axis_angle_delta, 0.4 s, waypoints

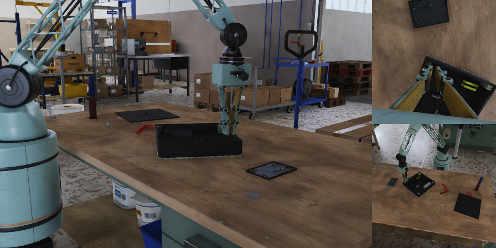R 654 -404 103, 0 2 -100, -95 31 1, 12. Base. Camera -323 -1336 419, 62 75 -22, 77 -64 0

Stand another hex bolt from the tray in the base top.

position: 1.0 -15.0 0.9; rotation: -0.10 0.00 1.00 13.1
base: 0.0 0.0 0.0
